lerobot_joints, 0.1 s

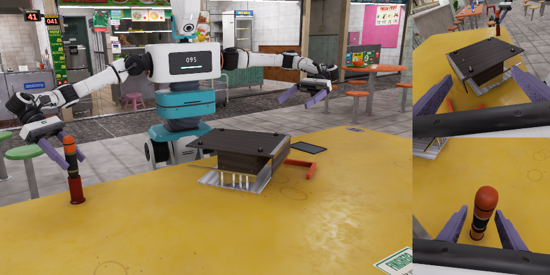R joints 9 70 8 67 -71 80 -71, 484 -542 141, 52 52 -68, 70 -71 0, 60. L joints 76 77 -83 81 -22 72 -91, 486 301 239, 20 -91 -36, -98 -21 0, 128. Torso joints 329. Base. Camera 1559 -531 500, -88 37 -29, 40 92 -4
{"right_j1.pos": 8.9, "right_j2.pos": 69.7, "right_j3.pos": 7.5, "right_j4.pos": 66.6, "right_j5.pos": -71.3, "right_j6.pos": 80.0, "right_j7.pos": -70.8, "right_grip.pos": 47, "left_j1.pos": 75.9, "left_j2.pos": 77.0, "left_j3.pos": -83.5, "left_j4.pos": 81.3, "left_j5.pos": -21.9, "left_j6.pos": 71.9, "left_j7.pos": -91.4, "left_grip.pos": 100, "t1.pos": 328.6, "forward.pos": 0.0, "left.pos": 0.0, "turn_left.pos": 0.0}

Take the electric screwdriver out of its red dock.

{"right_j1.pos": 9.8, "right_j2.pos": 68.9, "right_j3.pos": 6.3, "right_j4.pos": 67.1, "right_j5.pos": -72.0, "right_j6.pos": 79.1, "right_j7.pos": -70.4, "right_grip.pos": 47, "left_j1.pos": 75.8, "left_j2.pos": 77.0, "left_j3.pos": -83.5, "left_j4.pos": 81.3, "left_j5.pos": -21.9, "left_j6.pos": 71.9, "left_j7.pos": -91.4, "left_grip.pos": 100, "t1.pos": 328.6, "forward.pos": 0.2, "left.pos": 0.0, "turn_left.pos": 0.0}
